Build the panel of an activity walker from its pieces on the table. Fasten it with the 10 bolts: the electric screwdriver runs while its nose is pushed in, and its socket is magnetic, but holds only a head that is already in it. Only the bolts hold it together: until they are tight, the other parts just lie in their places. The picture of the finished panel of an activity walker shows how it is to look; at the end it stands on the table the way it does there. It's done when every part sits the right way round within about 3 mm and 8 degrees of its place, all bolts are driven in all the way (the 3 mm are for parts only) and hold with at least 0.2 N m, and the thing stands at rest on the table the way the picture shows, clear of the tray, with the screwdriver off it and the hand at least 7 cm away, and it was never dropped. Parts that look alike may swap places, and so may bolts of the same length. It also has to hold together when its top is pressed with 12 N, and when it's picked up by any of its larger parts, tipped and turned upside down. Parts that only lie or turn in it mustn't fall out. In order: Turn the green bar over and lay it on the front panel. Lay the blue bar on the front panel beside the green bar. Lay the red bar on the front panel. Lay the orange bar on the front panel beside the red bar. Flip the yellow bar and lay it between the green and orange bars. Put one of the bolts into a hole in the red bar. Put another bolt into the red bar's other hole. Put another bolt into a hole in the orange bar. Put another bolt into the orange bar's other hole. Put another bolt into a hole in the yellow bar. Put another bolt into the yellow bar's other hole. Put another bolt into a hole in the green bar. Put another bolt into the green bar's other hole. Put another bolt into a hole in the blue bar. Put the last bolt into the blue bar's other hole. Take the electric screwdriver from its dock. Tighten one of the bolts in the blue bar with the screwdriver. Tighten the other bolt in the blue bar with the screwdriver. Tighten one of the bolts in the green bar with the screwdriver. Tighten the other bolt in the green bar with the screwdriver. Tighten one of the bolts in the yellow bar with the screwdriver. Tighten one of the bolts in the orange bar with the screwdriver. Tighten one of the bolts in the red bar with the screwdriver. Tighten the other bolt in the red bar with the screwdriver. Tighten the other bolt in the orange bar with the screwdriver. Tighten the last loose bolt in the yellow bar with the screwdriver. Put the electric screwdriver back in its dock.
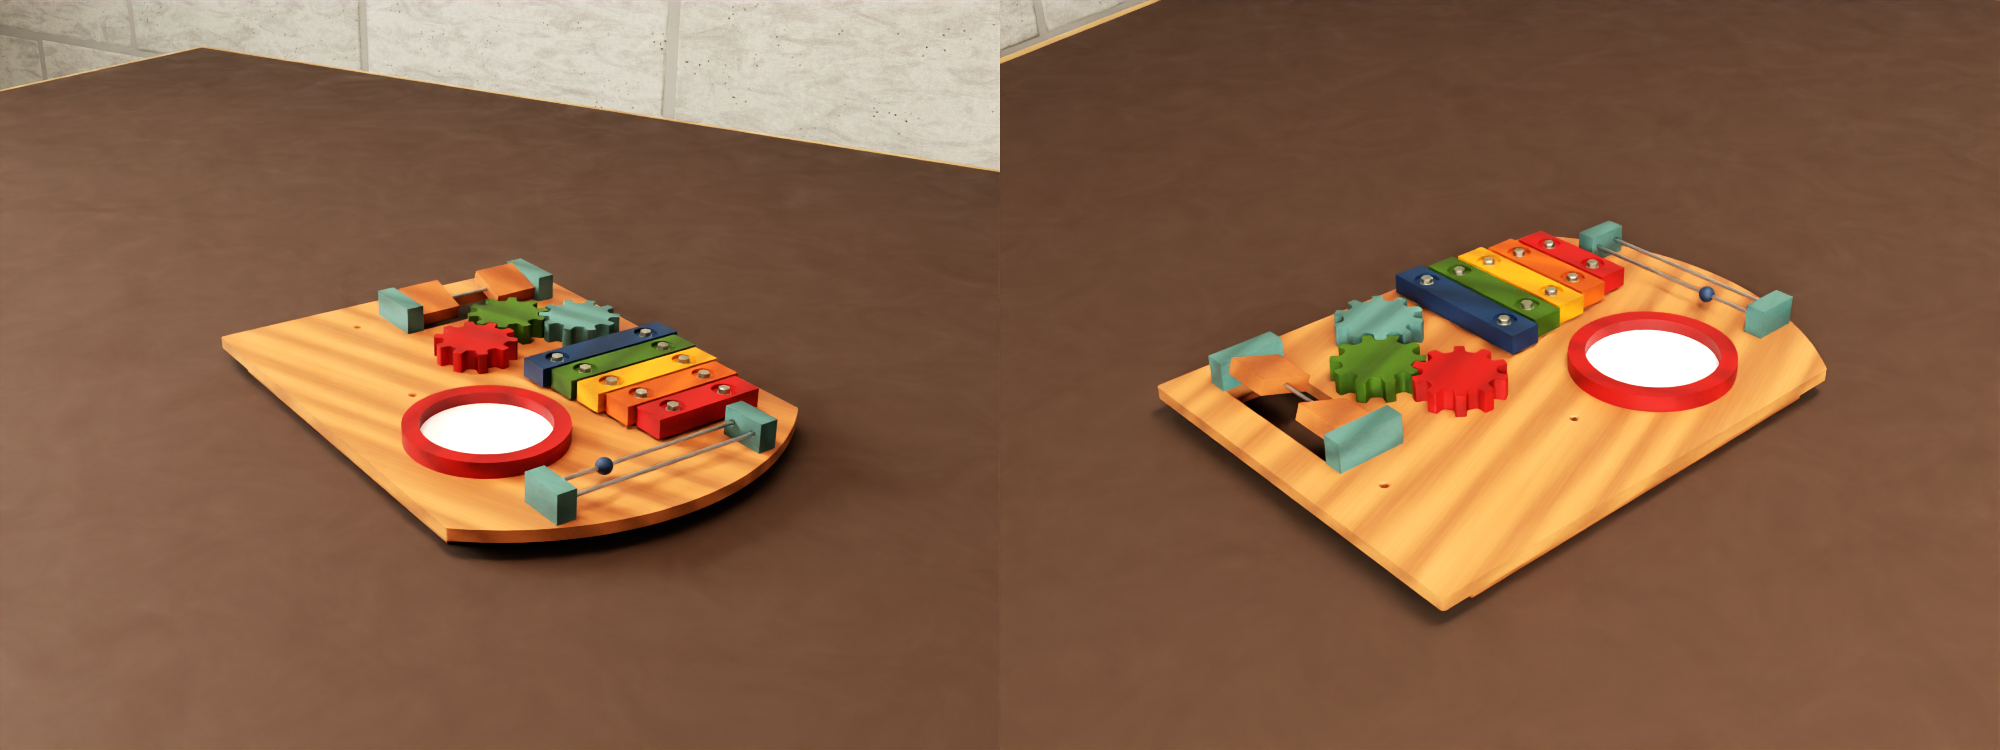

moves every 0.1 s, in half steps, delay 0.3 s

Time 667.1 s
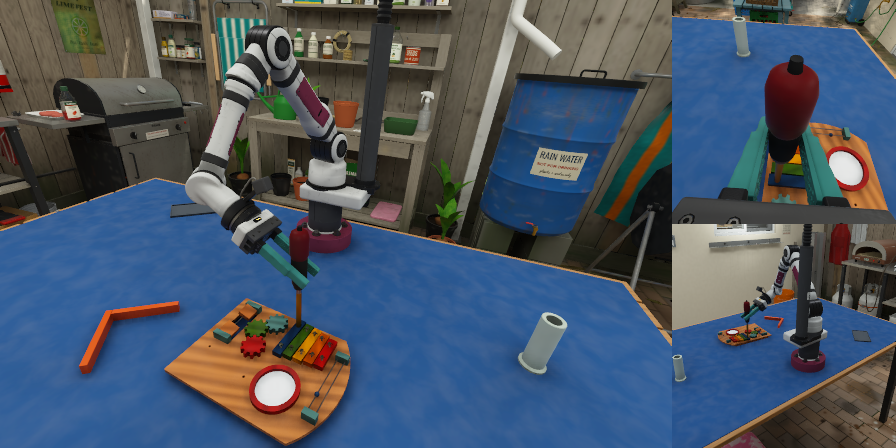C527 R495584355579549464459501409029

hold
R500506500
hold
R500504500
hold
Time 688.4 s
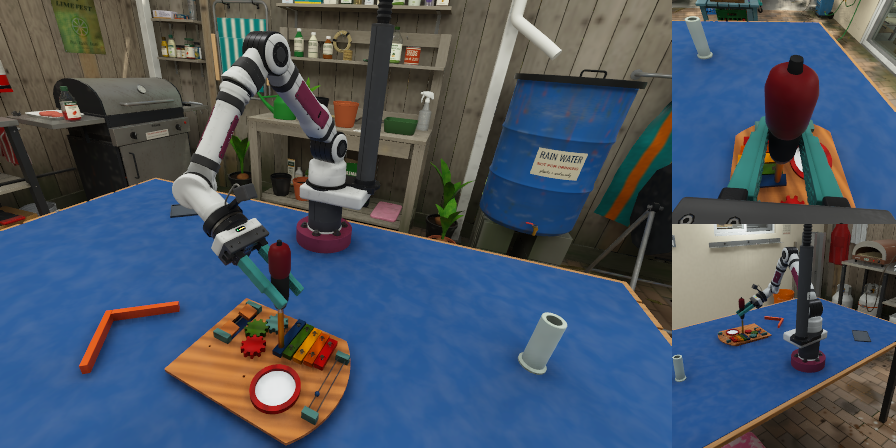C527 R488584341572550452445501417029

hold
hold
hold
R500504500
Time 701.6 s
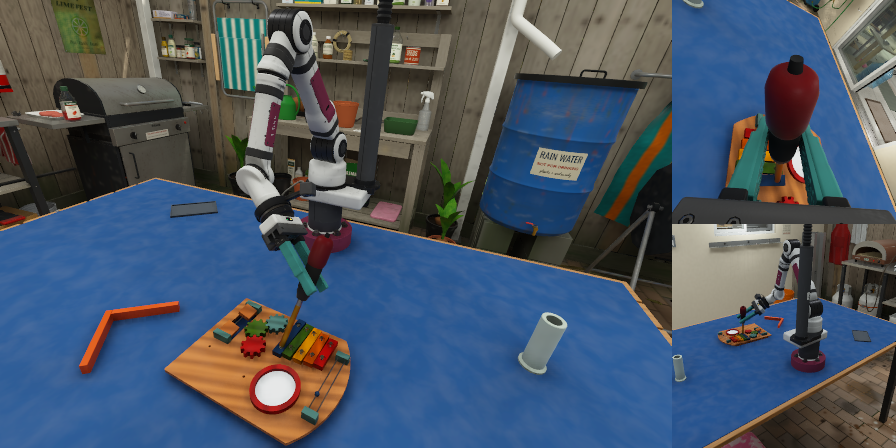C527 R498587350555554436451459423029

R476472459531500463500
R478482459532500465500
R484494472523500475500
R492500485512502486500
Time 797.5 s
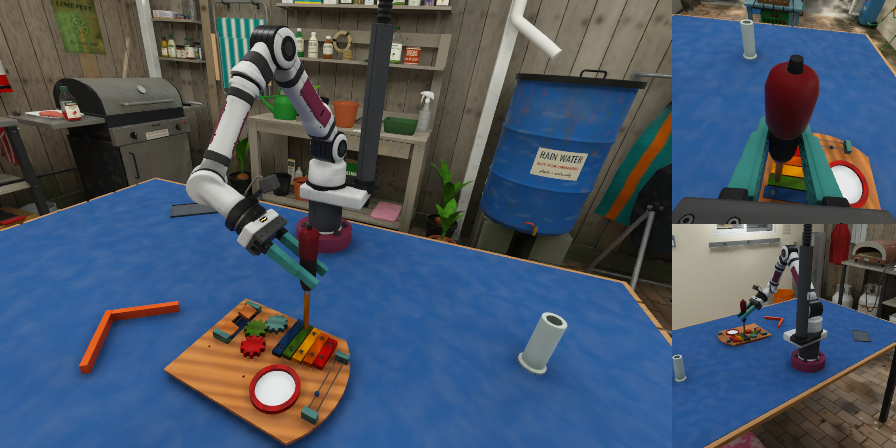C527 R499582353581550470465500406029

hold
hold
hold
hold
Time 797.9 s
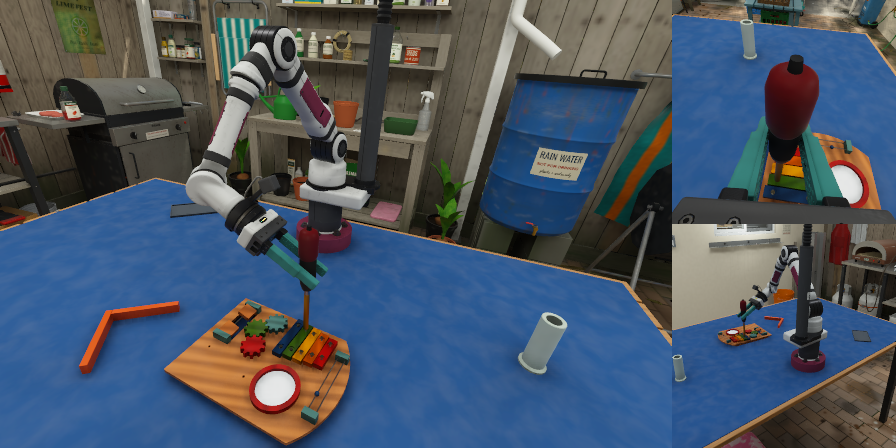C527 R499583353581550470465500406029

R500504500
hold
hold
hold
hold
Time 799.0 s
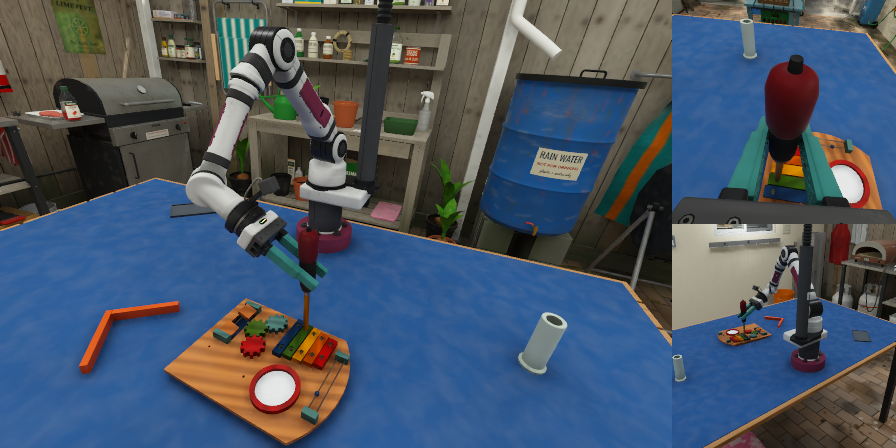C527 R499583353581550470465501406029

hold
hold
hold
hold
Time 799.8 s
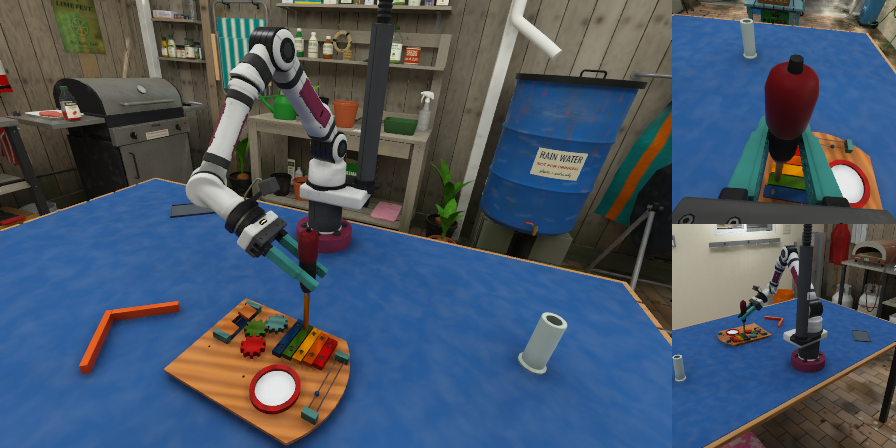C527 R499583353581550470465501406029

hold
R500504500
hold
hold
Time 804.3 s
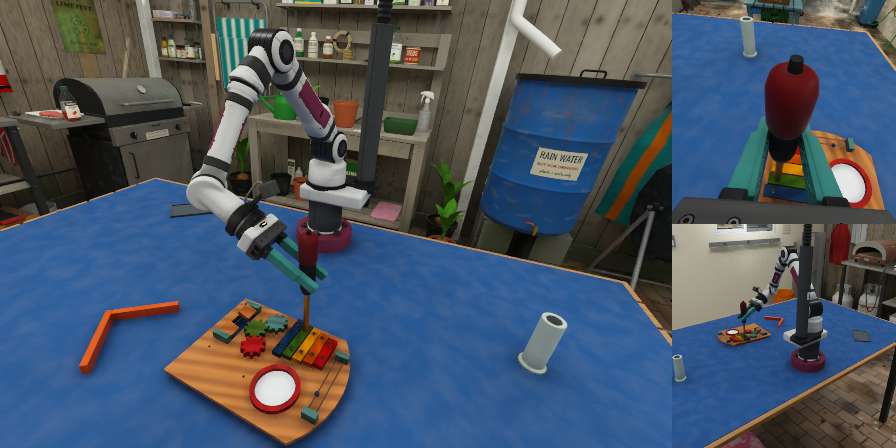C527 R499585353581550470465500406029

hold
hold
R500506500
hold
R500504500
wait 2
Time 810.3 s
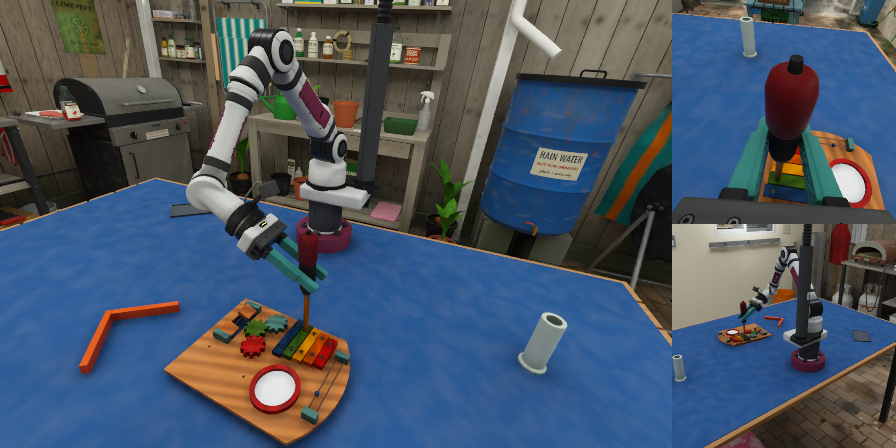C527 R499584353581550470465500406029

R512504531475498509500
R513506533475496511500
R512508531475498511500
R510508529479498509500
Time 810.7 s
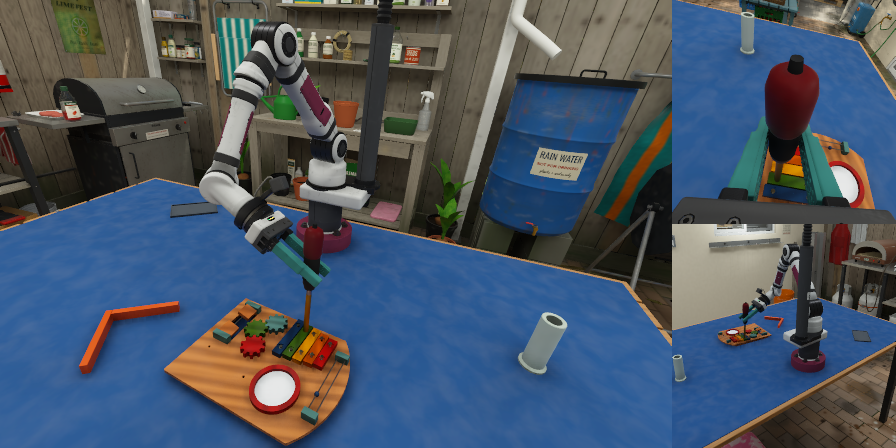C527 R500584357578549462464486408029

R507508525485496506500
R507506519493498505500
R504500512498500502500
R501494506
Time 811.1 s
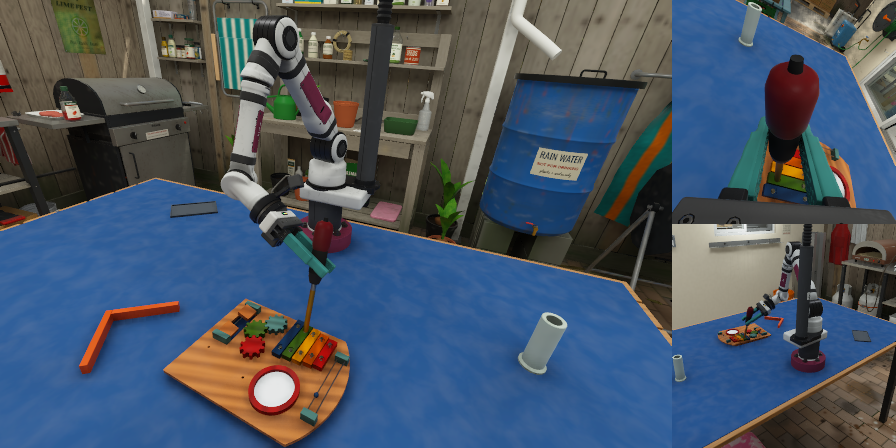C527 R503586363574546451466464413029

R500486500508500499500
R498478488514500496500
R496474468525498491500
R496474452536498485500
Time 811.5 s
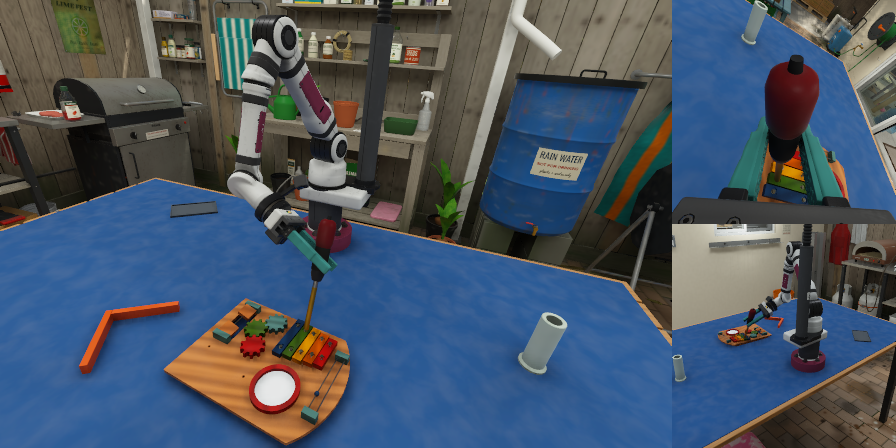C527 R503586366574545450468458415029

R498480442540500484500
R502488443537502487500
R501496460525502491500
R499502476513502494500
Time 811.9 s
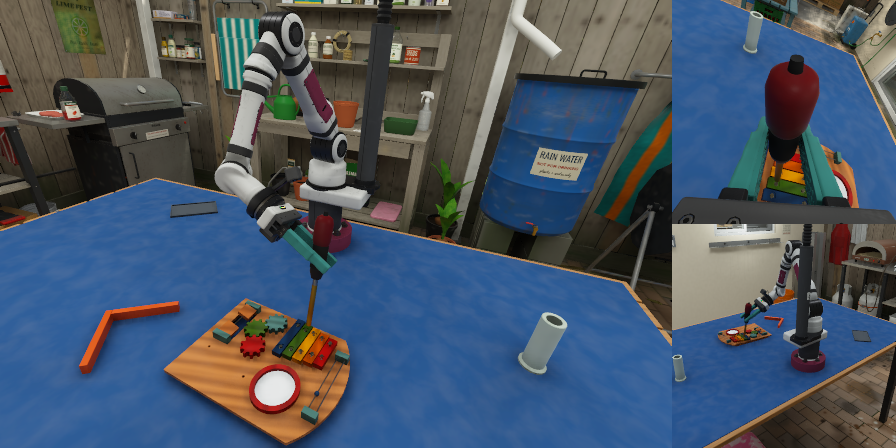C527 R503581360578549460467478408029

R499502490506502497500
hold
R500500500500502500500
hold
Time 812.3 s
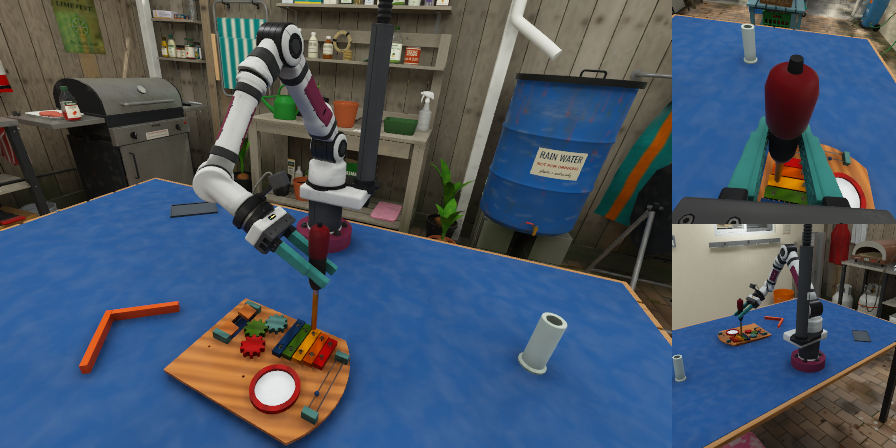C527 R503580351581550471467500406029

R500498500
hold
hold
hold
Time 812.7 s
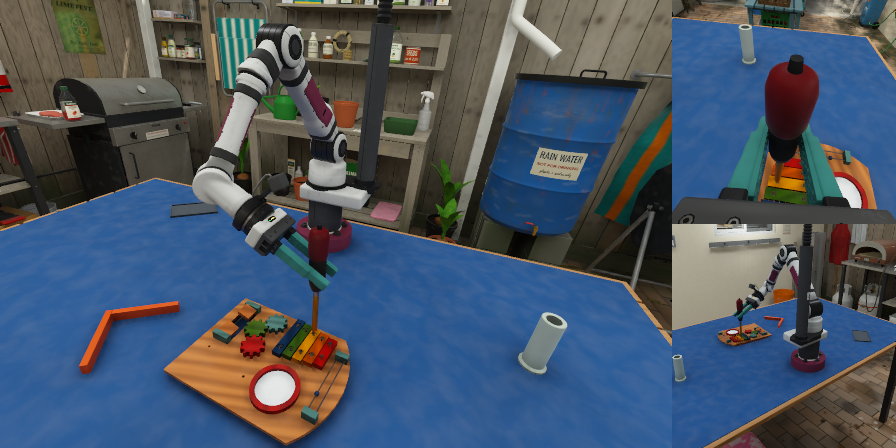C527 R503580350581550470465500406029

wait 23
R498502500
R496502501500498500500
R496502501
R498504500
hold
R500502500
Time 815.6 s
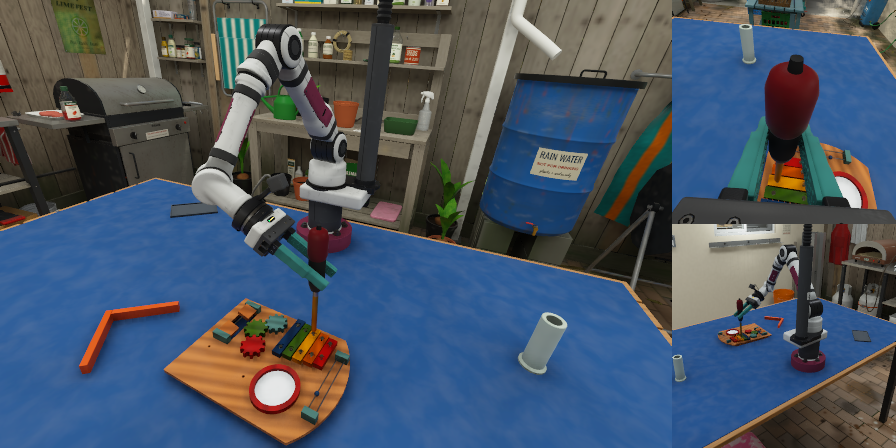C527 R503581350581550471466500406029

hold
R500502500
R500502500
hold
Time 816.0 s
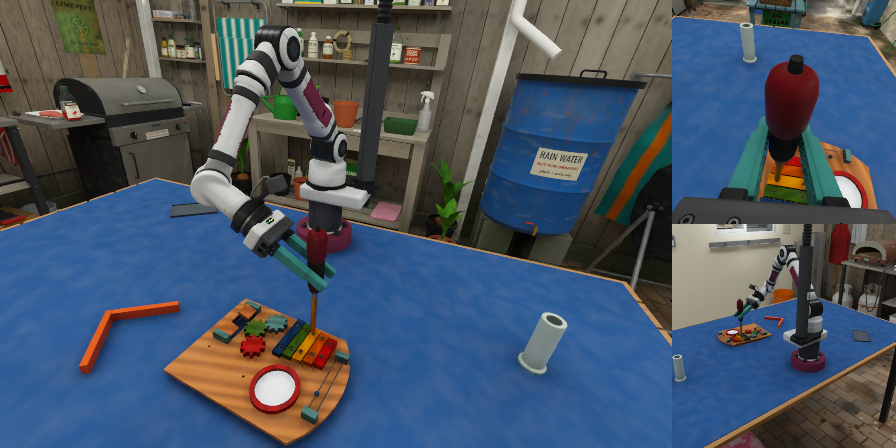C527 R502581350581550471466500406029

R500502500
hold
hold
R500502500
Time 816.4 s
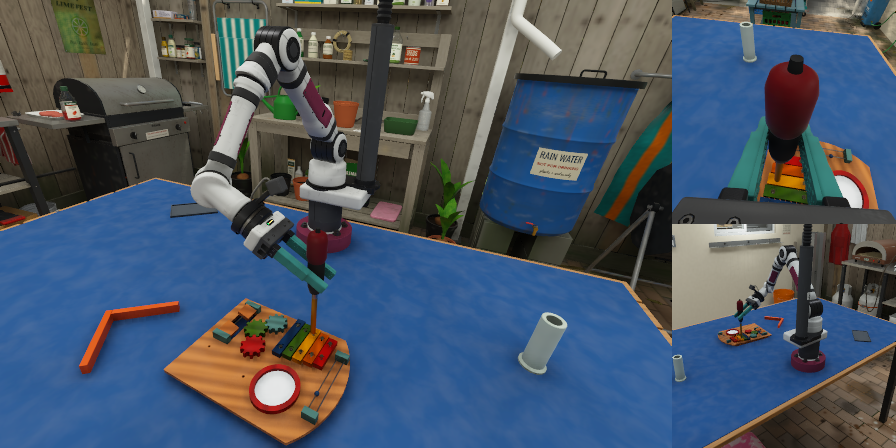C527 R503582350581550471466500406029

hold
hold
hold
hold
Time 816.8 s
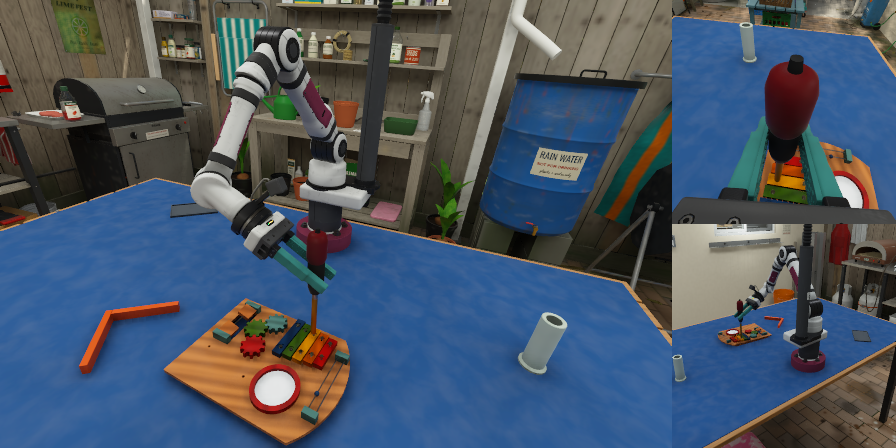C527 R503582350582550471466500406029

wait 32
R500502502
hold
R500502502
hold
hold
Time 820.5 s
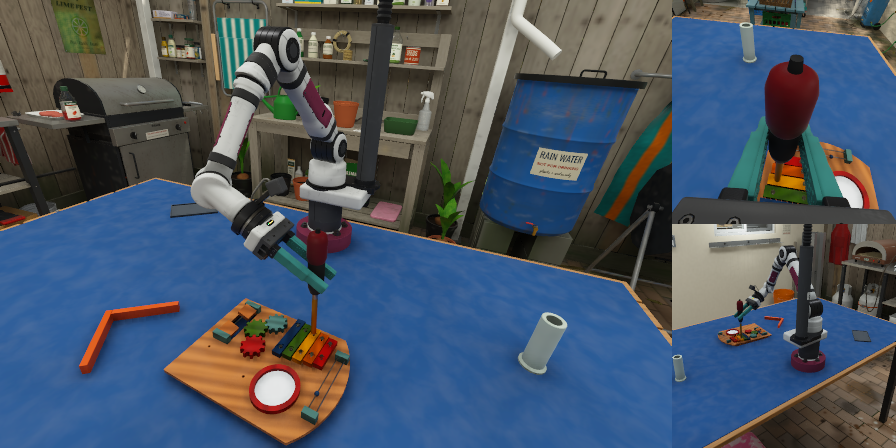C527 R503582350582550471466500406029

hold
hold
hold
hold
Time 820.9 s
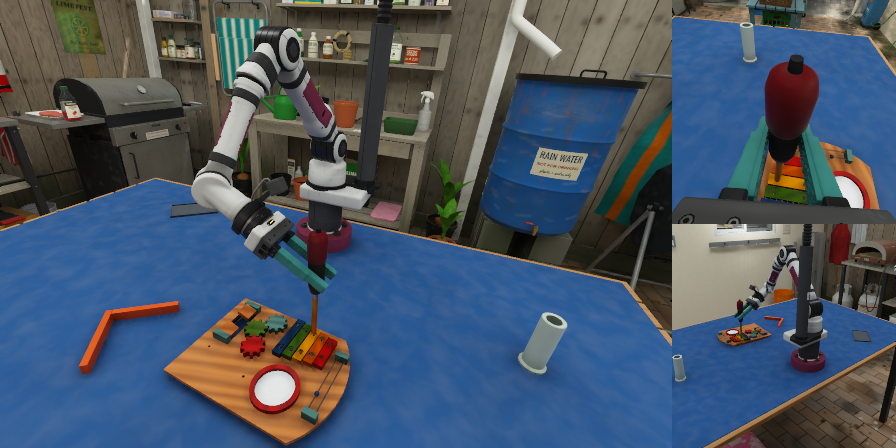C527 R503582350582550471466500406029

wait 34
R500504502
hold
hold
R498504500
hold
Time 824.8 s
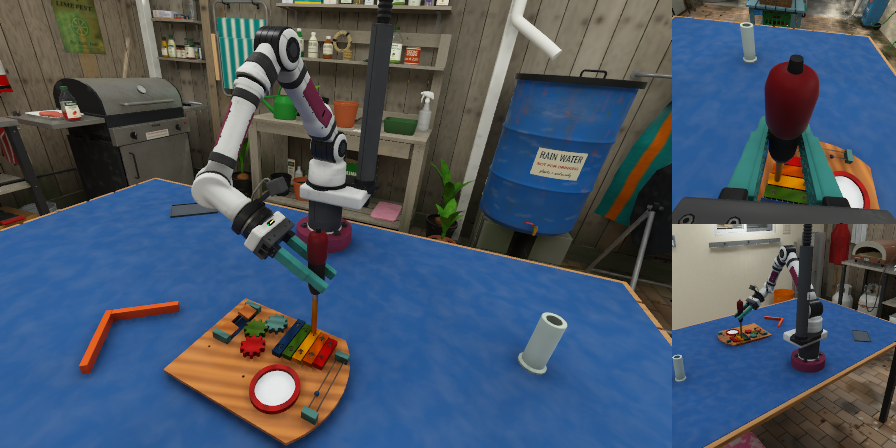C527 R503582351582550471466500406029

hold
hold
R500504500
hold
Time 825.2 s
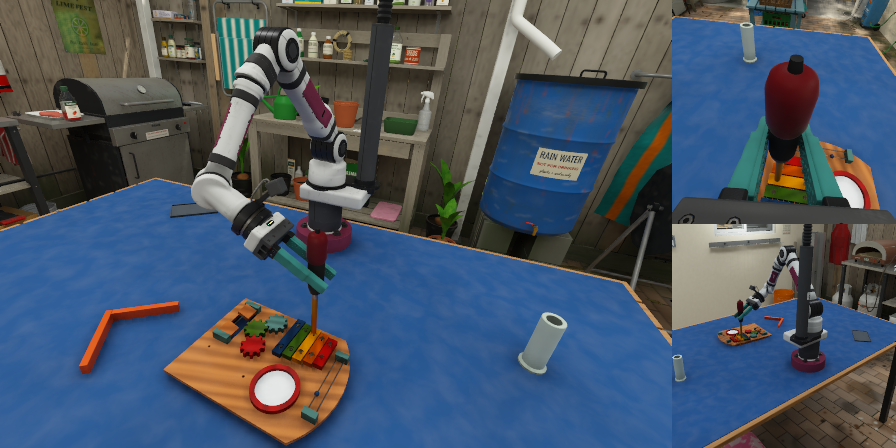C527 R503582351582550471466500406029

R500506502
hold
hold
hold
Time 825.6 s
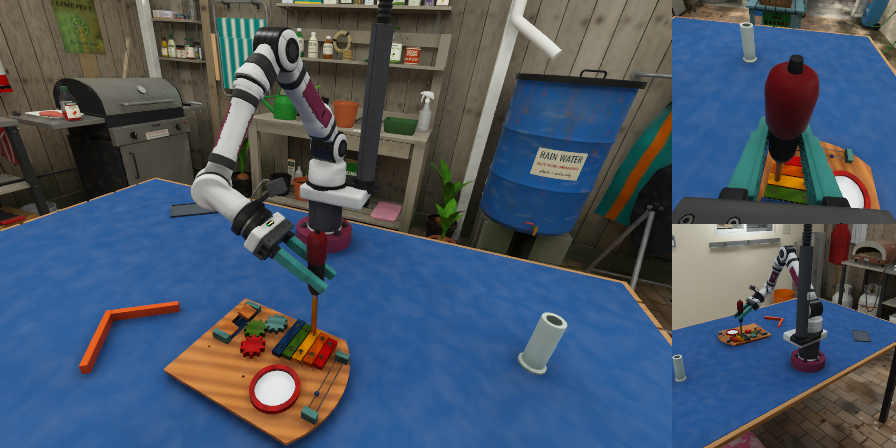C527 R503582350582550471466501406029

hold
hold
hold
hold
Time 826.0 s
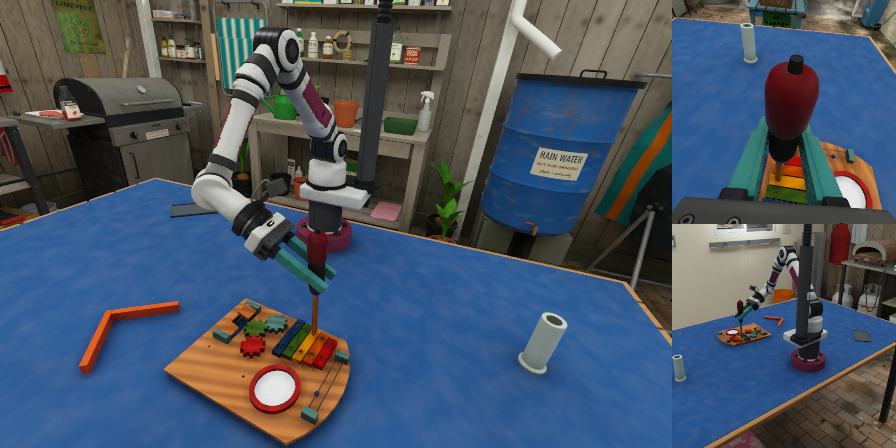C527 R503582351582549471466501406029

hold
R500504500
hold
hold
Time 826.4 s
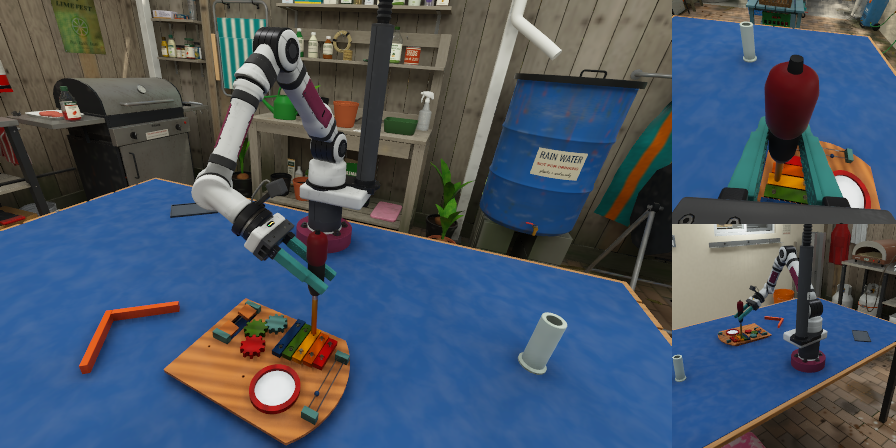C527 R503583351582550471466500406029

hold
R500504502
hold
R500504500
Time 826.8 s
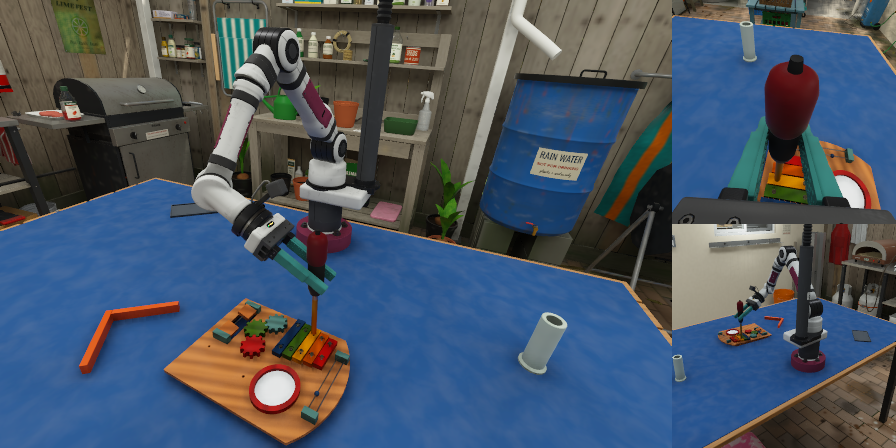C527 R503583351582550471466500406029

hold
hold
hold
hold
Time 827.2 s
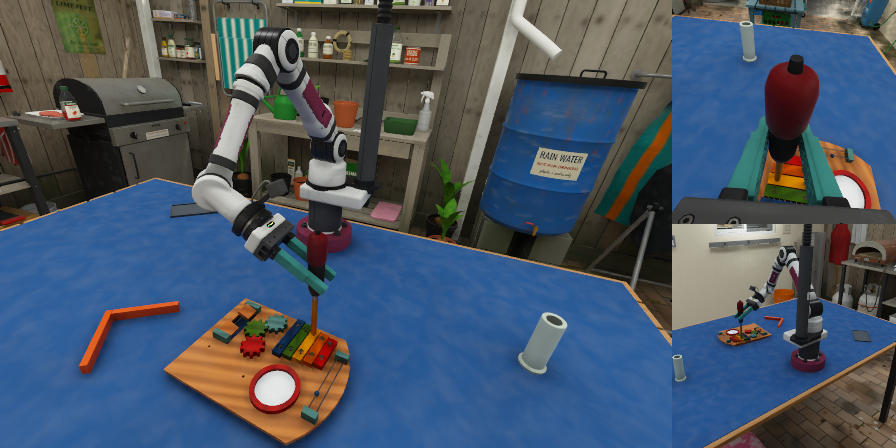C527 R503583351582550471466500406029

hold
hold
hold
R500504502
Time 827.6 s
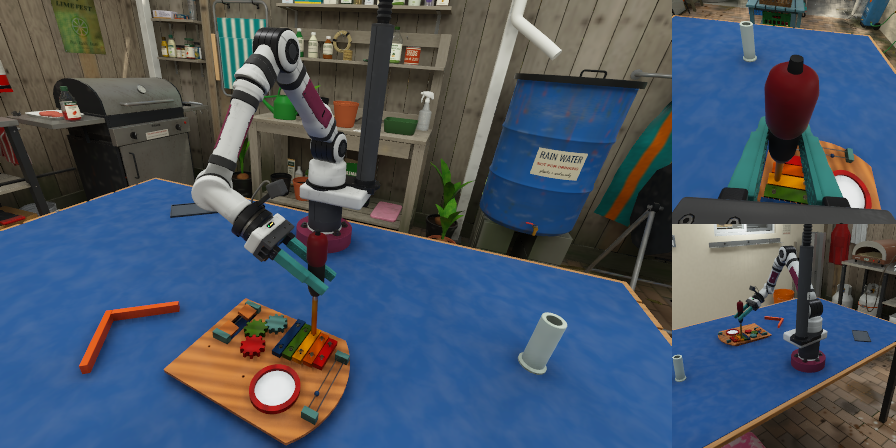C527 R503583350582550471466500406029

R500506502500502502500
hold
hold
hold
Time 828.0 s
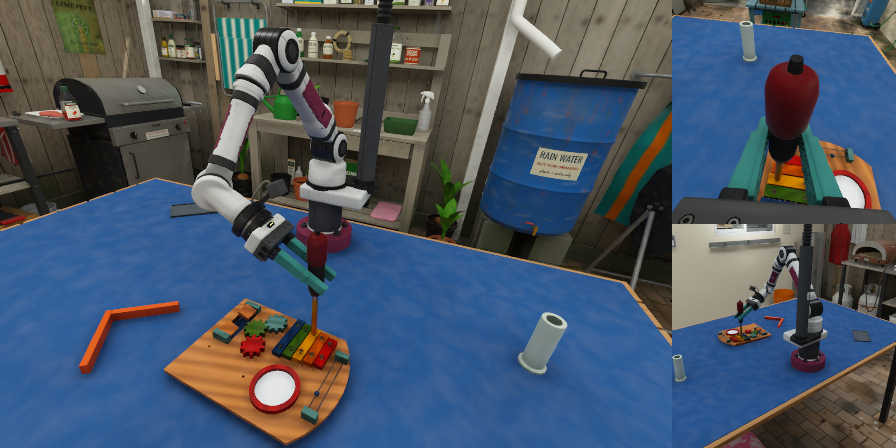C527 R503583351582550471466500406029

R500506500
hold
hold
R500506502
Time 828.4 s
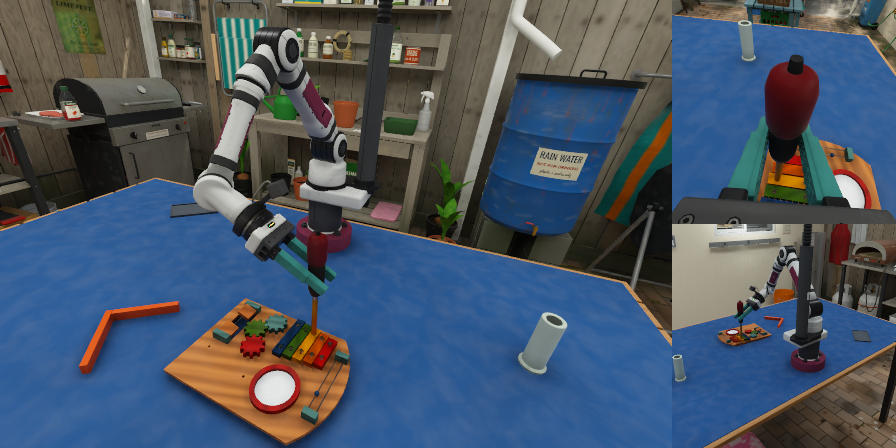C527 R503583351581550470465500406029

hold
hold
hold
R500506500
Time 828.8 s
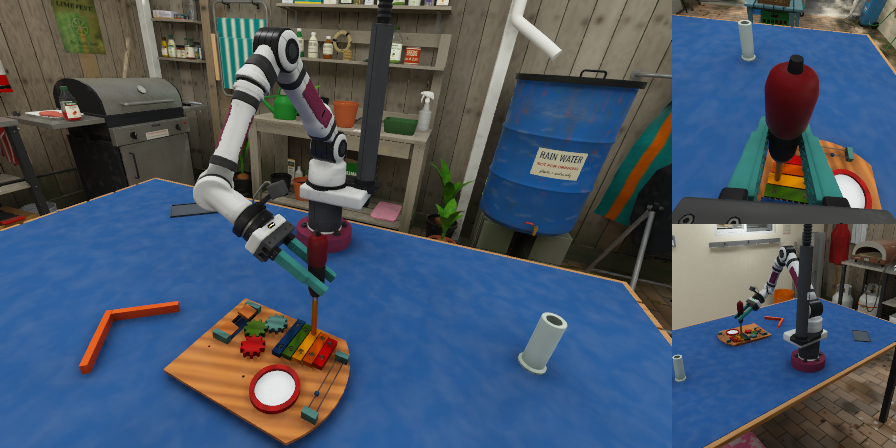C527 R503584351581550470465500406029

hold
hold
R500506502
hold
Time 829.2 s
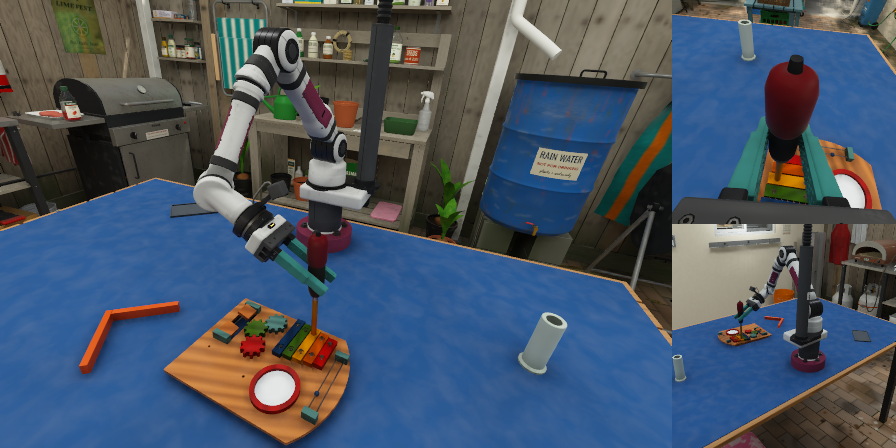C527 R503584351581550470465500406029

hold
hold
R500506500
hold
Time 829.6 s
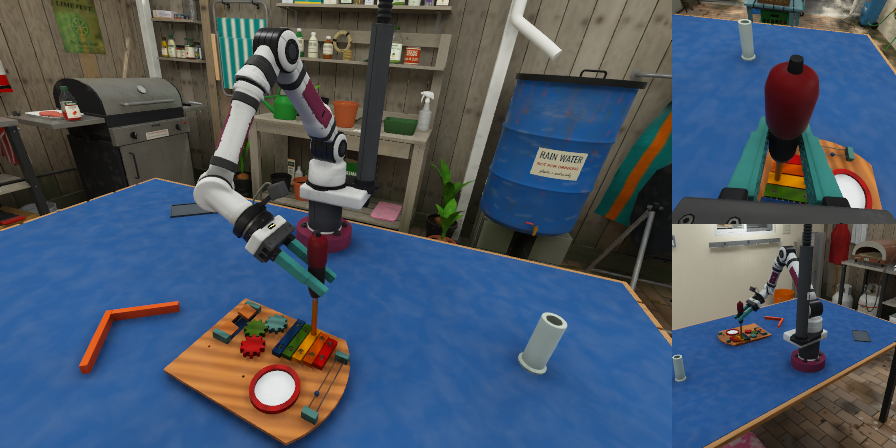C527 R503584351581550470465500406029

R500506502
R500506502
hold
R500506500
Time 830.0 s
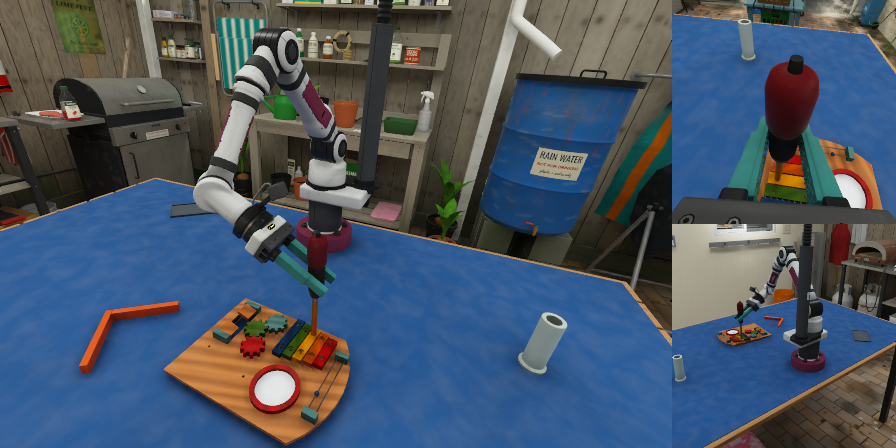C527 R503584351581550470465500406029

hold
hold
R500506502
hold
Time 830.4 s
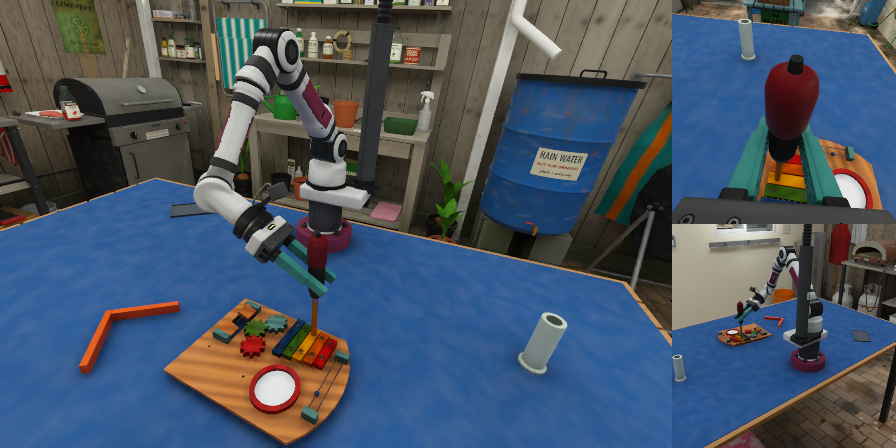C527 R503584351581550470465500406029

hold
R500506500
hold
hold
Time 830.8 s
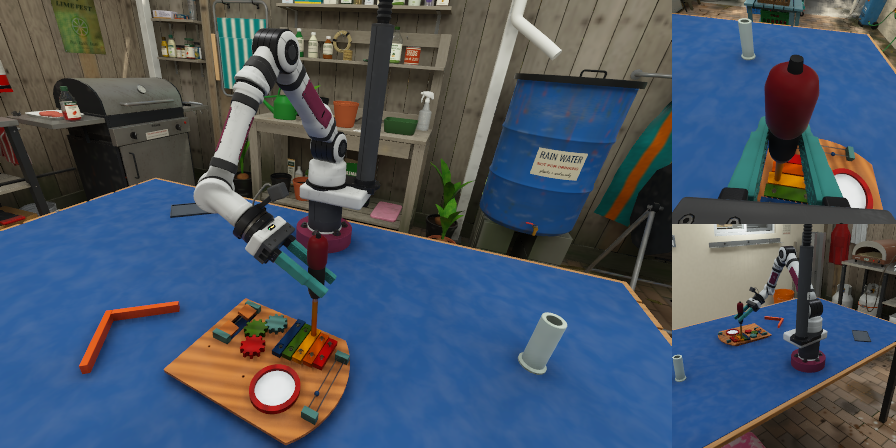C527 R503585351581550470465500406029

R500506502
hold
hold
R500506500
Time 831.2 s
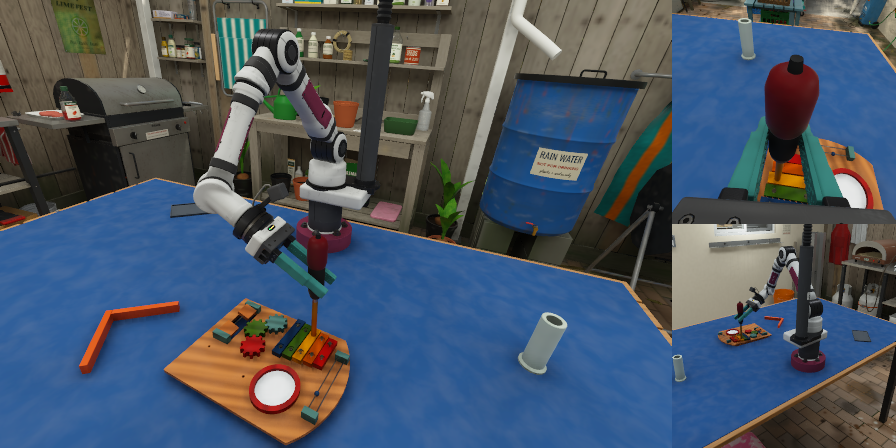C527 R503585351581550470465500406029

hold
hold
hold
hold
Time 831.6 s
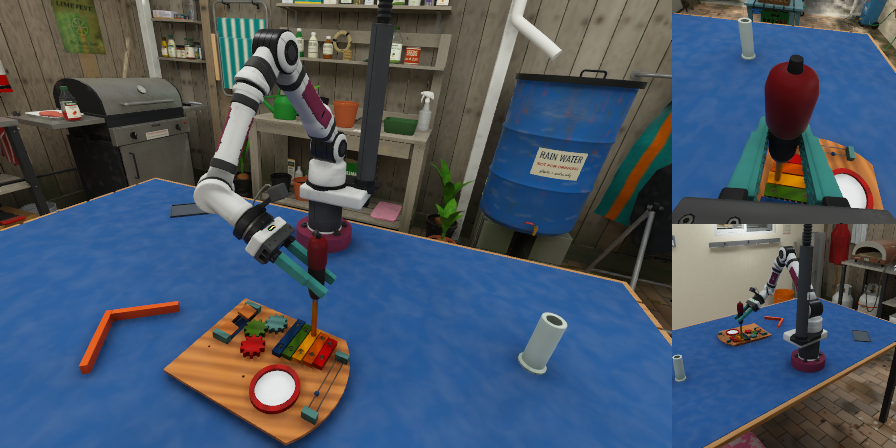C527 R503585351581550470465500406029

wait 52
R500502502
R501500504498500502500
R503500508495500505500
R508500513491500509500
R513502518484500514500
R515506524480500517500
